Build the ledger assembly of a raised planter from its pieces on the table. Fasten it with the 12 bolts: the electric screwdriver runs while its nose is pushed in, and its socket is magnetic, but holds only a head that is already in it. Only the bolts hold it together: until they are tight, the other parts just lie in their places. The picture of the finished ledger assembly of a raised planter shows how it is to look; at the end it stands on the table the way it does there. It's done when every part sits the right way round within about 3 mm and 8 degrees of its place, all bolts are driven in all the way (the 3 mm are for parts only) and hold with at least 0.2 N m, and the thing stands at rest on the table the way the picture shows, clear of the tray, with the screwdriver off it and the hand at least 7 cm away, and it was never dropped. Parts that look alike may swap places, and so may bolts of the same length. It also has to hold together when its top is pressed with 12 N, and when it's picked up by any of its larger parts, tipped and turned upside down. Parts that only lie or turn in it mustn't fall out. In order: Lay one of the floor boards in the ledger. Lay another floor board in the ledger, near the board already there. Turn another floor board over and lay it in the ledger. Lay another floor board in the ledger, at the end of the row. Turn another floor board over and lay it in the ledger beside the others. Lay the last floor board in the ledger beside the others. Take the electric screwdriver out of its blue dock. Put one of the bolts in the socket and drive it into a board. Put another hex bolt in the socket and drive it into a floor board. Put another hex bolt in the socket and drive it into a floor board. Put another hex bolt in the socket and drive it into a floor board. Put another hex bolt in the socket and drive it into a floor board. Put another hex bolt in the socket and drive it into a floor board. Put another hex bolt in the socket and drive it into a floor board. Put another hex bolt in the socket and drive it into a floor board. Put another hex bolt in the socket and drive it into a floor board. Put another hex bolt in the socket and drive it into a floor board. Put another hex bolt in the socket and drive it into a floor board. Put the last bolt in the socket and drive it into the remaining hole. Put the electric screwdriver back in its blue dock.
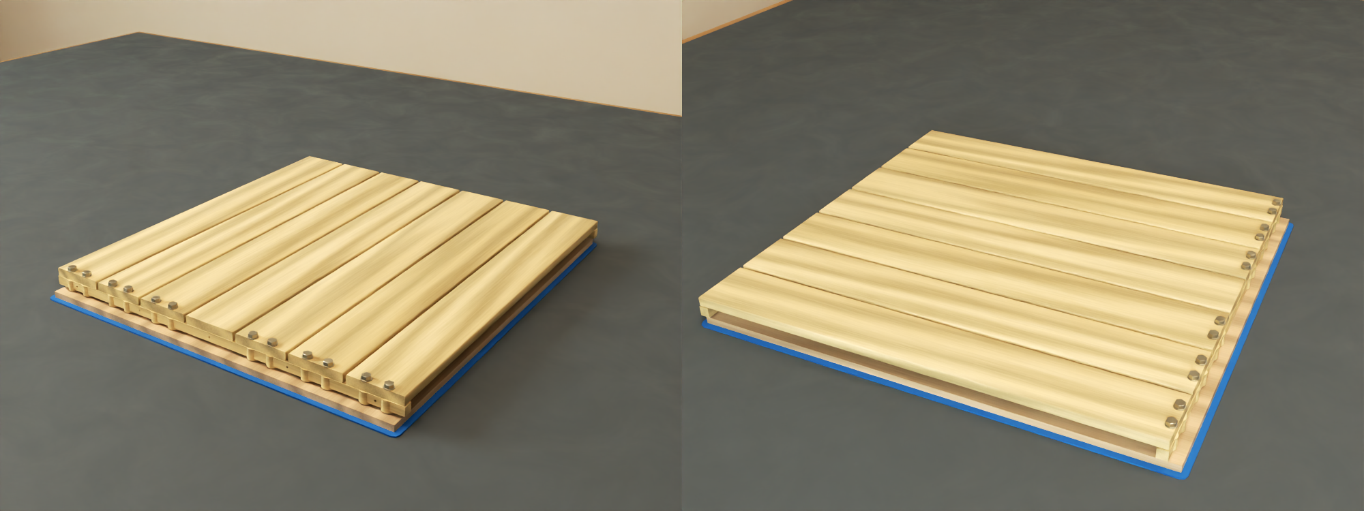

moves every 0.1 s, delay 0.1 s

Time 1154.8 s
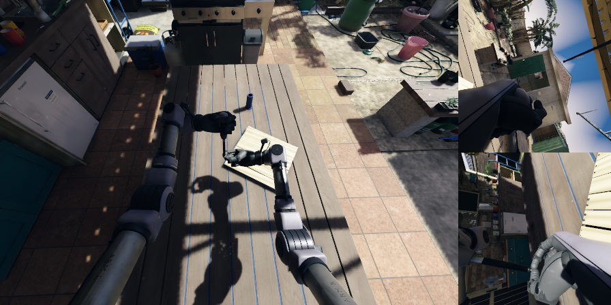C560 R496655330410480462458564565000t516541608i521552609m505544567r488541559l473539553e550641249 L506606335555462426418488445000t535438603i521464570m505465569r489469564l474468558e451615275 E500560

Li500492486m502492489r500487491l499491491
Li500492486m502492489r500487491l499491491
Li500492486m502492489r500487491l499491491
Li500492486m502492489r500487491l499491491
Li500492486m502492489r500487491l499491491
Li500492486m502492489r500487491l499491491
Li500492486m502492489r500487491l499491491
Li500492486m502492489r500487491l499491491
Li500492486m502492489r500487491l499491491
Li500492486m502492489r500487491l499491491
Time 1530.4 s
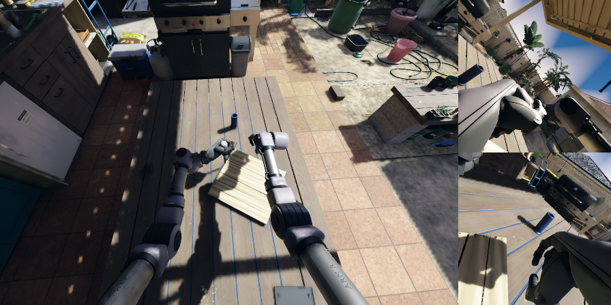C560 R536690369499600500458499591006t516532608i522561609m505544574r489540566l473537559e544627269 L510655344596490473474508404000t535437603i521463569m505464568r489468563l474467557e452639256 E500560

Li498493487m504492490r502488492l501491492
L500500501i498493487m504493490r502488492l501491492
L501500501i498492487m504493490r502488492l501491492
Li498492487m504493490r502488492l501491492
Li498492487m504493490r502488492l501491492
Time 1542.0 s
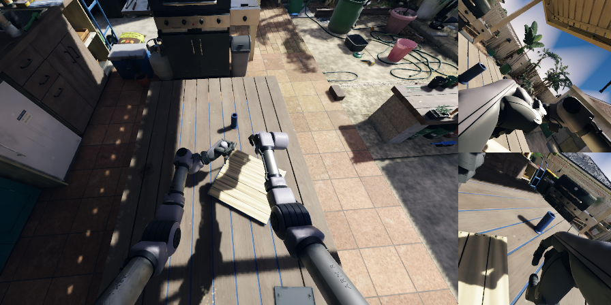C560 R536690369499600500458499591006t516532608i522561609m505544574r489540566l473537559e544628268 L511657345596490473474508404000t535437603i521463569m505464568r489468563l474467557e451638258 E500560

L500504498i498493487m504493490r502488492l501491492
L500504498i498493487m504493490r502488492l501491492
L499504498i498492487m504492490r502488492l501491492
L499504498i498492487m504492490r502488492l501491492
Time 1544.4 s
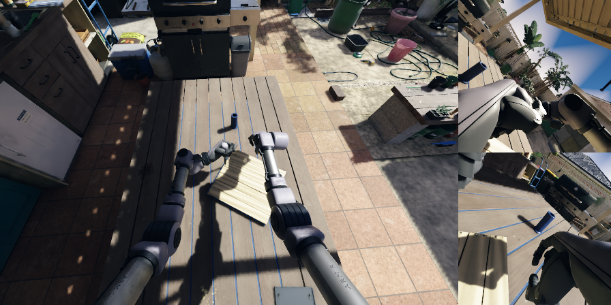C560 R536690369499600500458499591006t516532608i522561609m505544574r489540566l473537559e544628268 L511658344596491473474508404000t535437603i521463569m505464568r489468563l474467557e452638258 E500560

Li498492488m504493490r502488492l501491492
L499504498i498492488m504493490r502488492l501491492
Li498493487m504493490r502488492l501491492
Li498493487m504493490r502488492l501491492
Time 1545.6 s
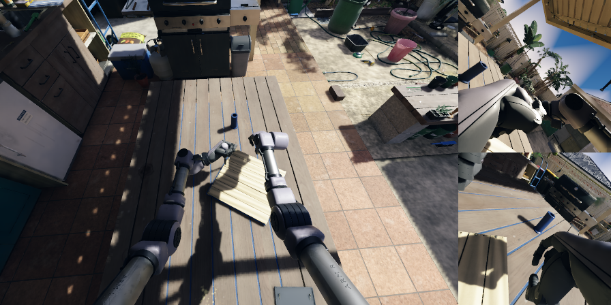C560 R536690369499600500458499591006t516532608i522561609m505544574r489540566l473537559e544628268 L511659344596491473474508404000t535437603i521463569m505464568r489468563l474467557e452638258 E500560

Li498492488m504492490r502488492l501491492
Li498493487m504493490r502488492l501491492
Li498493487m504493490r502488492l501491491
Li498493487m504493490r502488492l501491491
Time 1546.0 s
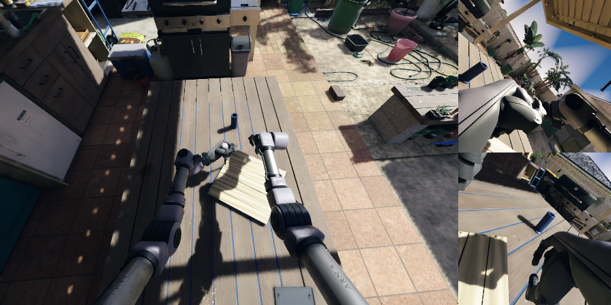C560 R536690369499600500458499591006t516532608i522561609m505544574r489540566l473537559e544628268 L511659344596491473474508404000t535437603i521463569m505464569r489468563l474467557e452638258 E500560

L499504498i498493487m504493490r502488492l501491491
Li498493487m504493490r502488492l501491491
Li498493487m504493490r502488492l501491491
Li498493487m504493490r502488492l501491491
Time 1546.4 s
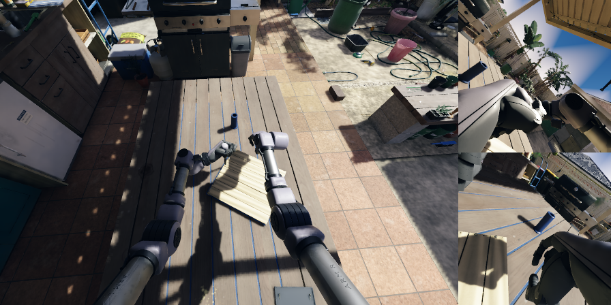C560 R536690369499600500458499591006t516532608i522561609m505544574r489540566l473537559e544628268 L511659344596491473474508404000t535437603i521463569m505464568r489468563l474467557e452638258 E500560

Li498493487m504493490r502488492l501491492
Li498493487m504493490r502488492l501491492
Li498493487m504493489r502488492l501491492
Li498493487m504493489r502488492l501491492
Li498493487m504493489r502488492l501491491
Li498493487m504493490r502488492l501491491
Li498493487m504493490r502488492l501491492
Li498493487m504493490r502488492l501491492
Li498493487m504493490r502488492l501491492
Li498493487m504493490r502488492l501491492
Li498493487m504493490r502488492l501491492
Li498493487m504492490r502488492l501491492
Li498493487m504492490r502488492l501491492
Li498493487m504493490r502488492l501491492
Li498493487m504493490r502488492l501491492
Li498493487m504493490r502488492l501491492
Li498493487m504493490r502488492l501491492
Li498493487m504493490r502488492l501491491
Li498493487m504493490r502488492l501491491
Li498493487m504493490r502488492l501491492
Li498493487m504493490r502488492l501491492
Li498493487m504493490r502488492l501491492
Li498493487m504493490r502488492l501491492
Li498493487m504492490r502488492l501491492
Li498493487m504492490r502488492l501491492
Li498493487m504493490r502488492l501491492
Li498493487m504493490r502488492l501491492
Li498493487m504493490r502488492l501491492
L499501499i498493487m504493490r502488492l501491492
L498495500i498493487m504493490r502488492l501491491
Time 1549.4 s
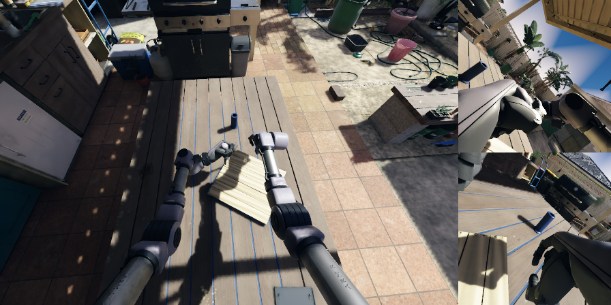C560 R536690369499600500458499591006t516532608i522561609m505544574r489540566l473537559e544628268 L511659344596491473474508404000t535437603i521463569m505464568r489468563l474467557e452638258 E500560

L496487500i498493487m504493490r502488492l501491491
L493476499i498492487m504492490r502488492l501491491
L484471499500499500500i498492487m504492490r502488492l501491492
L470476496i498492487m504492490r502488492l501491492
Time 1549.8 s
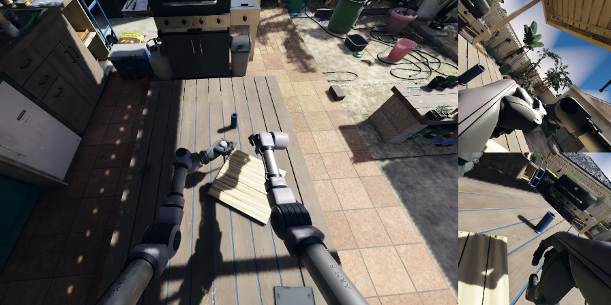C560 R536690369499600500458499591006t516532608i522561609m505544574r489540566l473537559e544628269 L509651344596490473474508404000t535437603i521463569m505464568r489468563l474467557e450641254 E500560

L458481494500499500500i498492488m504493490r502488492l501491492
L453483494500498500500i498492488m504493490r502488492l501491492
L452484493500498500500i498492488m504493490r502488492l501491492
L452485493500499499500i498493487m504492490r502488492l501491492
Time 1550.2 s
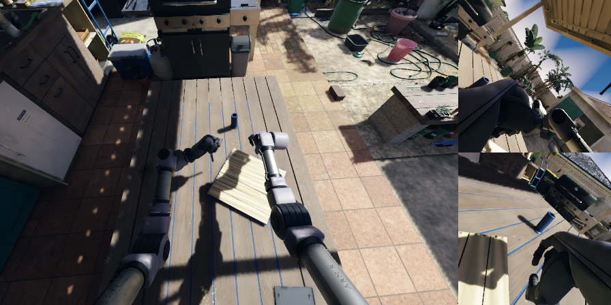C560 R536690369499600500458499591006t516532608i522561609m505544574r489540566l473537559e544628269 L493644342597490476476508403000t535437603i521463569m505464568r489468563l474467557e441644249 E500560

L450484493500499499500i498493487m504492490r502488492l501491492
L451484493500498500500i498493487m504493490r502488492l501491492
L452484493500498500500i498492487m504493490r502488492l501491492
L453485494i498492487m504493490r502488492l501491492
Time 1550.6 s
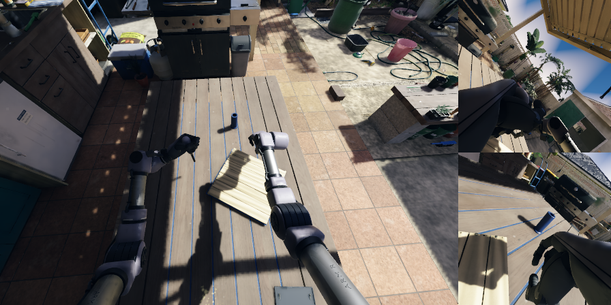C560 R536690369499600500458499591006t516532608i522561609m505544574r489540566l473537559e544628268 L471637339597490478479507402000t535437603i521463569m505464568r489468563l474467557e424644243 E500560

L452485494500499500500i498492487m504492490r502488492l501491492
L449484494500498500500i498493487m504492490r502488492l501491492
L453486494500498500500i498493487m504493490r502488492l501491492
L457486496i498492487m504493490r502488492l501491492
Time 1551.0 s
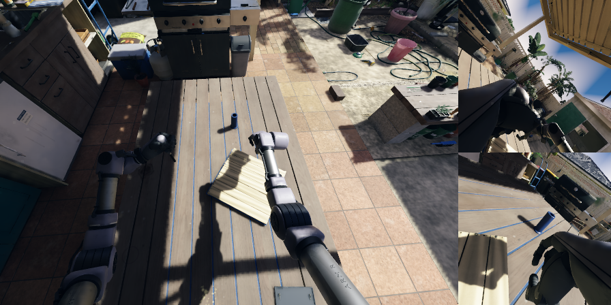C560 R536690369499600500458499591006t516532608i522561609m505544574r489540566l473537559e544628268 L450630336598490481482507402000t535437603i521463569m505464568r489468563l474467557e406639239 E500560

L468489497500499500500i498492487m504493490r502488492l501491492
L486494499i498492488m504492490r502488492l501491492
Li498492488m504492490r502488492l501491492
Li498493487m504493490r502488492l501491492
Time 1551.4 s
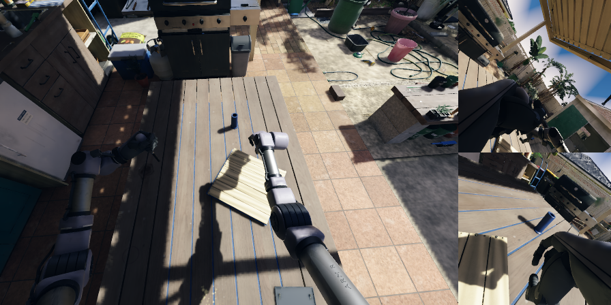C560 R536690369499600500458499591006t516532608i522561609m505544574r489540566l473537559e544628268 L436626334598490483484507402000t535437603i521463569m505464568r489468563l474467557e396633238 E500560

Li498493487m504493490r502488492l501491492
Li498493487m504493490r502488492l501491492
Li498492487m504492490r502488492l501491492
Li498492487m504492490r502488492l501491492
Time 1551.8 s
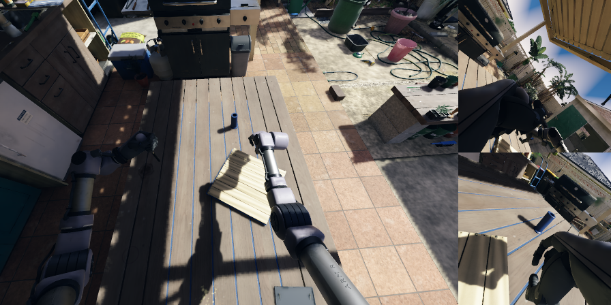C560 R536690369499600500458499591006t516532608i522561609m505544574r489540566l473537559e544628268 L436626334598489483483507402000t535437603i521463569m505464568r489468563l474467557e396633238 E500560

Li498492487m504493490r502488492l501491492
Li498493487m504493490r502488492l501491492
Li498493488m504493490r502488492l501491492
Li498492488m504492490r502488492l501491492
Li498492487m504492490r502488492l501491492
Li498493487m504493490r502488492l501491492
Li498493487m504493490r502488492l501491492
Li498492487m504493490r502488492l501491492
Li498492487m504492490r502488492l501491492
Li498492488m504492490r502488492l501491492
Li498493488m504493490r502488492l501491492
Li498493487m504493490r502488492l501491492
Li498493487m504493490r502488492l501491492
Li498492487m504492490r502488492l501491492
Li498492487m504492490r502488492l501491492
Li498492488m504492490r502488492l501491492
Li498493488m504493490r502488492l501491492
Li498493487m504493490r502488492l501491492
Li498493487m504493490r502488492l501491492
Li498492487m504492490r502488492l501491492
Li498492487m504492490r502488492l501491492
Li498492488m504492490r502488492l501491492
Li498493488m504493490r502488492l501491492
Li498493487m504493490r502488492l501491492
Li498493487m504493490r502488493l501491492
Li498492487m504492490r502488493l501491492
Rt500501500i500499501 Li498492487m504492490r502488492l501491492
Rt501505495i500498508 Li498492487m504493490r502488492l501491492
Rt503509487i499493513 Li498493487m504493490r502488492l501491492
Rt505511477i498487513 Li498493487m504493490r502488492l501491492
Rt504508478i499492508 Li498492487m504492490r502488492l501491492
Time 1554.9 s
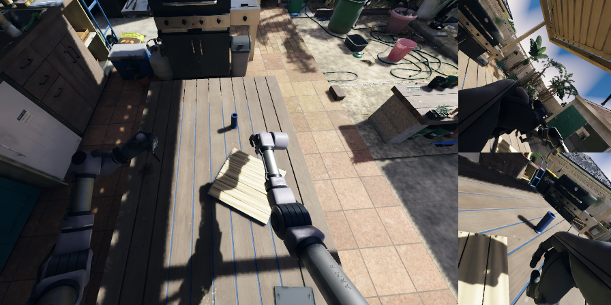C560 R536690369499600500458499591000t518538600i522558621m505544574r489540566l473537559e544628268 L436626334598489483483507402000t535437603i521463569m505464568r489468563l474467557e396633238 E500560

Rt502503487i499492501 Li498492487m504492490r502488492l501491492
Rt501500494 Li498492488m504492490r502488492l501491492
Rt500500497i500496499 Li498493488m504493490r502488492l501491492
Ri500497499 Li498493487m504493490r502488492l501491492
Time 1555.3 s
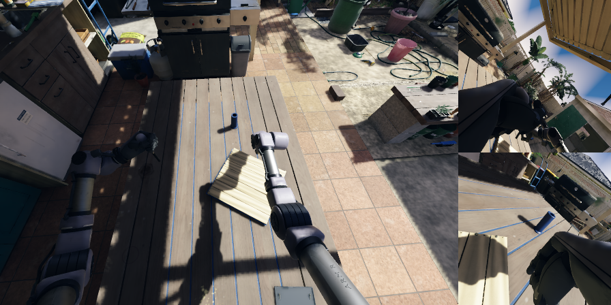C560 R536690369499600500458499591000t521544583i521549625m505544574r489540566l473537559e544628268 L436626334598489483483507402000t535437603i521463569m505464568r489468563l474467557e396633238 E500560

Ri500498500 Li498493487m504493490r502488492l501491492
R502500499 Li498492487m504492490r502488492l501491492
R512500491500499500500 Li498492487m504492490r502488492l501491492
R523501482500498500500 Li498492488m504492490r502488492l501491492
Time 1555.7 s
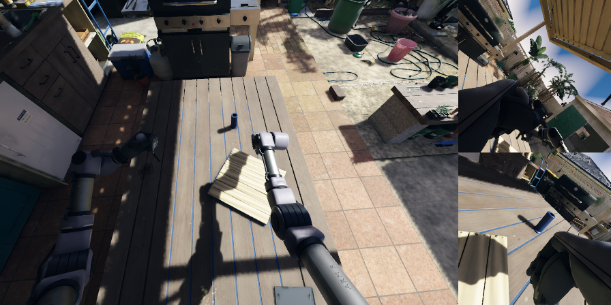C560 R538690367499600500458499591000t521544581i520546624m505544574r489540566l473537559e545630267 L436626334598489483483507402000t535437603i521463569m505464568r489468563l474467557e396633238 E500560

R532501474500497500500 Li498493488m504493490r502488492l501491492
R535500471500496500500 Li498493487m504493490r502488492l501491492
R535500471499496500500 Li498493487m504493490r502488492l501491492
R536501471499496500500 L500499500500500500500i498492487m504492490r502488492l501491492
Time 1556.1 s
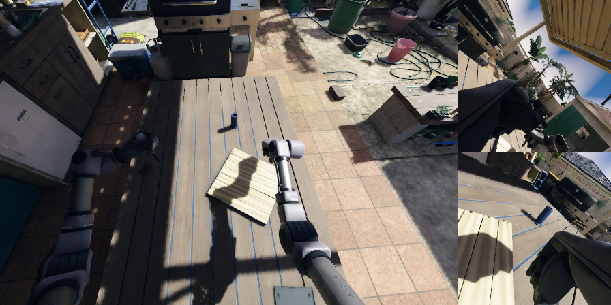C560 R553690355500600500453499588000t521544581i520546624m505544574r489540566l473537559e555641255 L436626334598489483483507402000t535437603i521463569m505464568r489468563l474467557e396633238 E500560

R535502472500496500500 Li498492487m504492490r502488492l501491492
R536502471500496501500 Li498492488m504492490r502488492l501491492
R537502471499496501500 Li498493488m504493490r502488492l501491492
R538502472499496500500 Li498493487m504493490r502488492l501491492
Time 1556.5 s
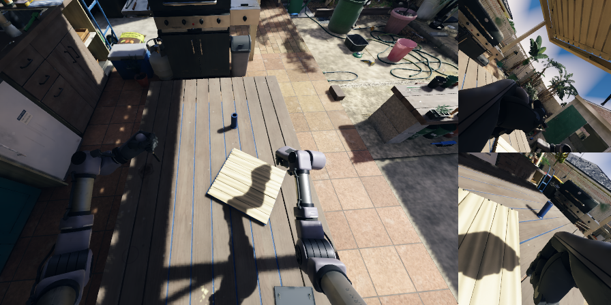C560 R567690344499600501448499586000t521544581i520546624m505544574r489540566l473537559e565646247 L436626334598489483483507402000t535437603i521463569m505464568r489468563l474467557e396633238 E500560

R532505476499497500500 Li498493487m504493490r502488492l501491492
R525510480499497500500 Li498492487m504492490r502488492l501491492
R512513490 Li498492487m504492490r502488492l501491492
R502514498 Li498492488m504492490r502488492l501491492
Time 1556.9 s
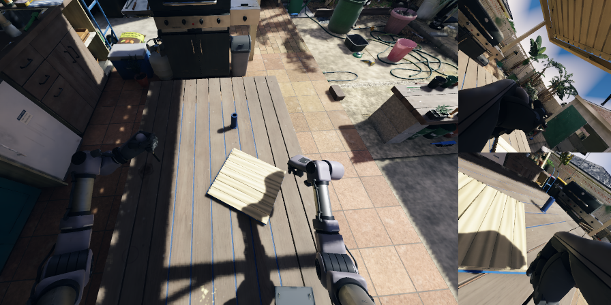C560 R580694334500600500444500583000t521544581i520546624m505544574r489540566l473537559e579647237 L436626334598489483483507402000t535437603i521463569m505464568r489468563l474467557e396633238 E500560

R498515500 Li498493488m504493490r502488492l501491492
R498514500 Li498493487m504493490r502488492l501491492
R499508500 L500500500i498493487m504493490r502488492l501491492
Li498492487m504492490r502488492l501491492
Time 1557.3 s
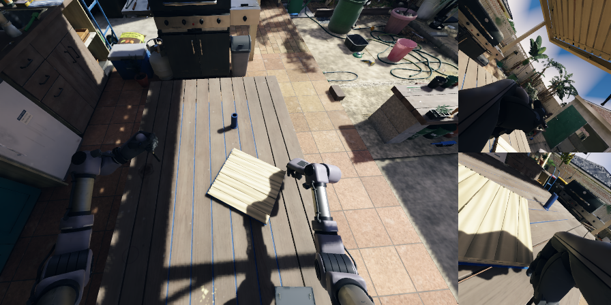C560 R579700334499600500444500583000t521544581i520546624m505544574r489540566l473537559e578648237 L436626334598489483483507402000t535437603i521463569m505464568r489468563l474467557e396633238 E500560

Li498492487m504492490r502488492l501491492
Li498492487m504492490r502488492l501491491
Li498493488m504493490r502488492l501491491
R499500500 Li498493488m504493490r502488492l501491492
R498500501 Li498492487m504492490r502488492l501491492
R498500501 Li498492487m504492490r502488492l501491492
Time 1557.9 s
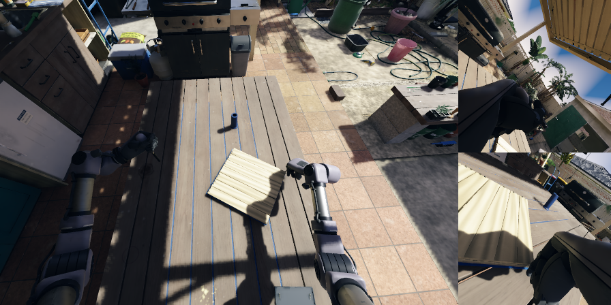C560 R579700334499600500444500583000t521544581i520546624m505544574r489540566l473537559e578648237 L436626334598489483483507402000t535437603i521463569m505464568r489468563l474467557e396633238 E500560

R498500502 Li498492487m504492490r502488492l501491492
R498500501 Li498493488m504493490r502488492l501491492
R498500501 Li498493488m504493490r502488492l501491492
R498500501 Li498492487m504492490r502488492l501491492
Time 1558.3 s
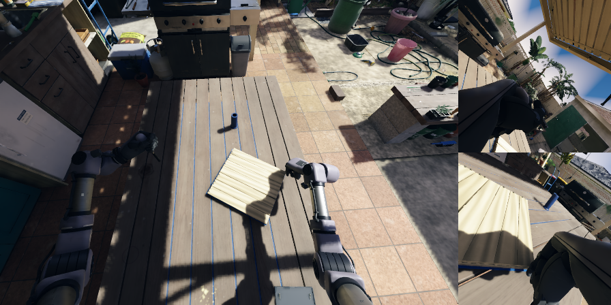C560 R578700334499600500444500583000t521544581i520546624m505544574r489540566l473537559e577648237 L436626334598489483483507402000t535437603i521463569m505464568r489468563l474467557e396633238 E500560

R498500502 Li498492487m504492490r502488492l501491492
R498500502 Li498492487m504492490r502488492l501491492
R498500501 Li498493487m504493490r502488492l501491492
R497499501 Li498493488m504493490r502488492l501491492
